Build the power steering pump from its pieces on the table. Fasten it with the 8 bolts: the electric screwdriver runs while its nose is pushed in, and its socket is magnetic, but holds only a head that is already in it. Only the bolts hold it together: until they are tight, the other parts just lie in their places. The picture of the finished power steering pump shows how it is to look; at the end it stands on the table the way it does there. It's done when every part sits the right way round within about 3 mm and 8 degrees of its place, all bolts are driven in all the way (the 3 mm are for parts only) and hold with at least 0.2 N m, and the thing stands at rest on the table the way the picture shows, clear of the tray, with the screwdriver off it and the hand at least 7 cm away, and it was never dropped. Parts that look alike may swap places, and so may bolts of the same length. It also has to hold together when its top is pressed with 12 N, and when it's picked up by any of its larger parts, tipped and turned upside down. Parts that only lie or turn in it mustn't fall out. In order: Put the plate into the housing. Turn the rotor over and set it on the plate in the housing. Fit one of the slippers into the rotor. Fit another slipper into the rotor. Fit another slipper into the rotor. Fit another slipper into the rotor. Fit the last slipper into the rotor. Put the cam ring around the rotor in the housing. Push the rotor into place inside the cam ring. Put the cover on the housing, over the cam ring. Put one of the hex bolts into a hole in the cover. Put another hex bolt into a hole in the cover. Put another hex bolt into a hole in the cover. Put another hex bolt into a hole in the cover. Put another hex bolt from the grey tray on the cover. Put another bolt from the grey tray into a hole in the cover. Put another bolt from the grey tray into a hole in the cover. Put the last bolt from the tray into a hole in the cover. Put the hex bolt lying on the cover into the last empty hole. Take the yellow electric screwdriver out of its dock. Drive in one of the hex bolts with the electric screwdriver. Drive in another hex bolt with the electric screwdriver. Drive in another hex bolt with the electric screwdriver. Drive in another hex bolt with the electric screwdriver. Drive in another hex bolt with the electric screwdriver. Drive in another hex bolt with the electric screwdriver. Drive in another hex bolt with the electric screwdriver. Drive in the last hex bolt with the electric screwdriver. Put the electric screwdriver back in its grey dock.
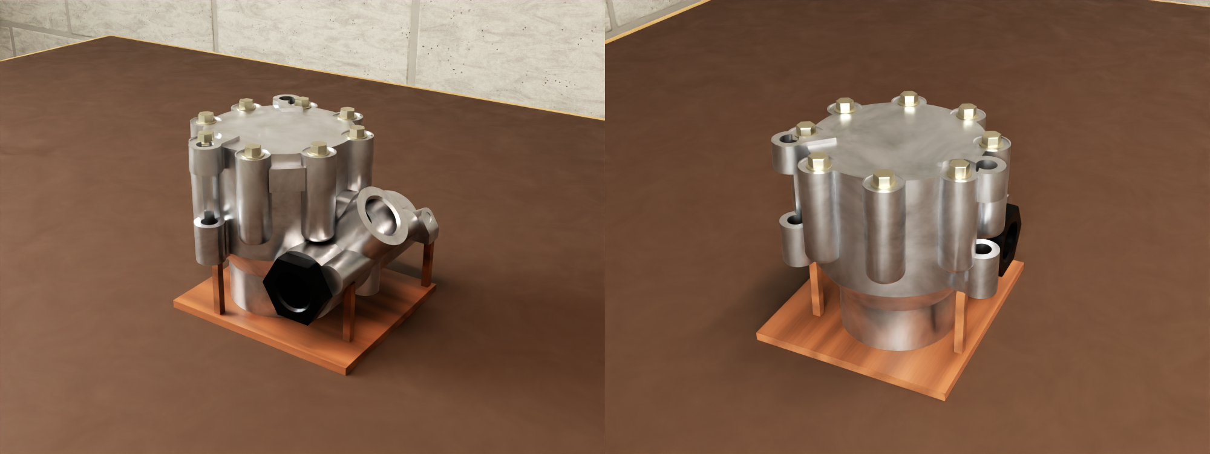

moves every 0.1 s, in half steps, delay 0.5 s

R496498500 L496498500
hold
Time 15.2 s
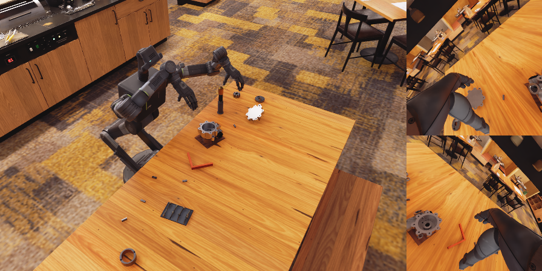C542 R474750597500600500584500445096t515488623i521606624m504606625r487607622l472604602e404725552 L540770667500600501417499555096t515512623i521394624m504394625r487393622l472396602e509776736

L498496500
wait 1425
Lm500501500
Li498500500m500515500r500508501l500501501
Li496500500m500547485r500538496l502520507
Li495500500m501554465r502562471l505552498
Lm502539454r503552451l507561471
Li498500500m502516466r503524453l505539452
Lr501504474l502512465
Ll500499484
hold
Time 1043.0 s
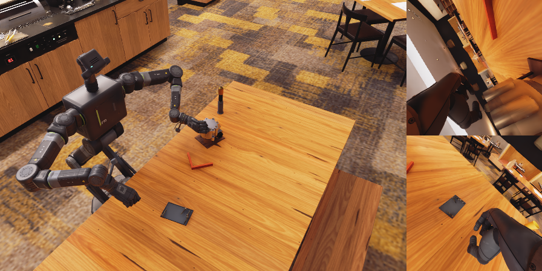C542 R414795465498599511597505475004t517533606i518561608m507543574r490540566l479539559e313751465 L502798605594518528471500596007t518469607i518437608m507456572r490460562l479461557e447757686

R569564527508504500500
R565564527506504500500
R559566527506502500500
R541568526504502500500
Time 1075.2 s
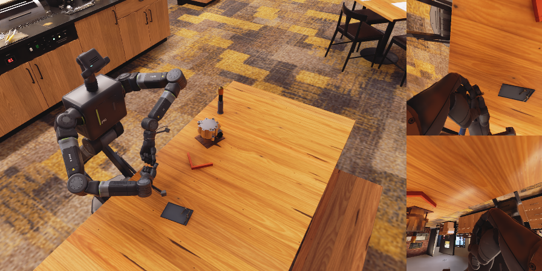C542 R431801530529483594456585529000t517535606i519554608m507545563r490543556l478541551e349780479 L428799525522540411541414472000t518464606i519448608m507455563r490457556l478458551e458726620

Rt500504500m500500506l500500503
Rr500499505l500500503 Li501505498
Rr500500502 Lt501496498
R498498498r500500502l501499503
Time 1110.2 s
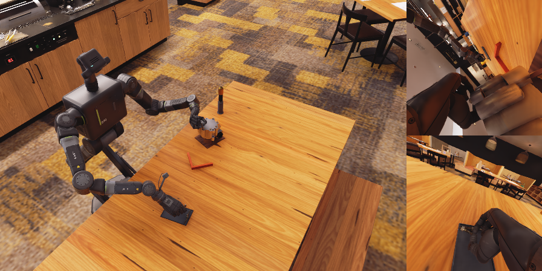C542 R467832478536593512576479439000t518537606i519553608m507545563r490543556l478542551e354776478 L494801608572512432569501573007t518470607i518438608m507457571r490460562l478460555e406814674

R488466594526500505500 L459482476481508525500
R488464594526500505500 L453486472479508527500
R490464596526500503500 L451490468479508529500
R490466594526500503500 L449494468479508531500
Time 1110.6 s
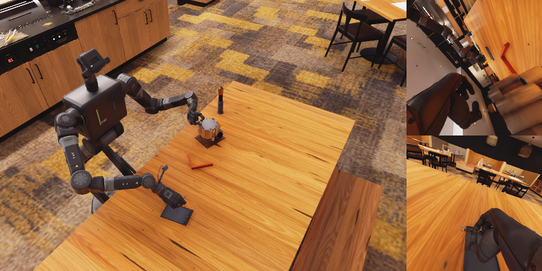C542 R466826491534591522576487437000t518537606i519553608m507545563r490543556l478542551e354775478 L490796609571514431569506572008t517470607i518437608m506456574r490459565l479461559e404814676

R490466592526498505500e518500511 L451496470479508531500
R490468592526498505500 L451500472477508531500
R490468594524500503500 L451500472477508529500
R488472594524500505500e523508517 L451500472479510529500
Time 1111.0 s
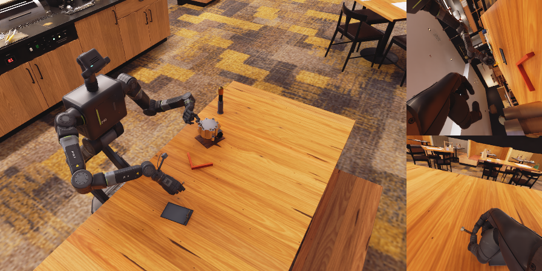C542 R464820510531587537576500435000t518537606i519553608m507545563r490543556l478542551e356775479 L481793604565516425569528566009t517470607i518437608m506456574r490460566l479461560e400816673

R490468592526500505500 L453496470479510529500
R492468594526500505500 L453498470479508531500
R491468598526500503500 L453500470477508531500
R489468598524500503500e531512529 L453500468479508529500
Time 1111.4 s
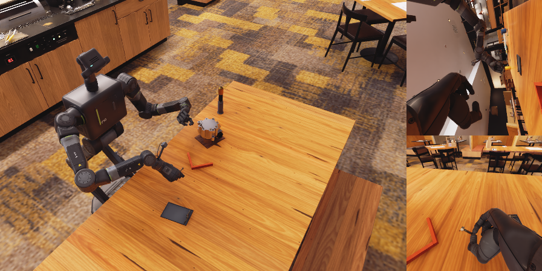C542 R462813529529581552576513437000t518537606i519553608m507545563r490543556l478542551e359776481 L471794598557517419564552556009t517470607i518437608m506456574r490460566l479461560e392819669

R490468594524500503500 L460500464479508527500e466504490
R492472584522500505500 L480502453485506521500e492500500
R494476576520498503500 L501506444491504514500e520500503
R495480560516498503500 L517504445e534500498
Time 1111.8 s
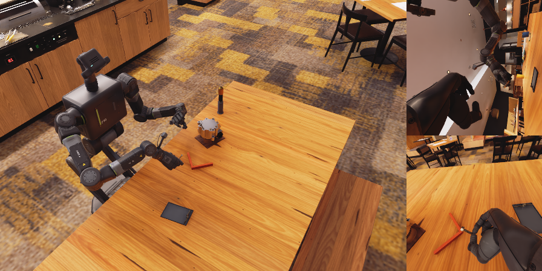C542 R460807548527572564575526440000t518537606i519553608m507545563r490543556l478542551e364778486 L462793592549515414554572544009t517470607i518437608m506456574r490460566l479461560e384822664

R496486544512500503500 L516504457
R497490522508500500500 L509502474500500500500
L502500490
hold
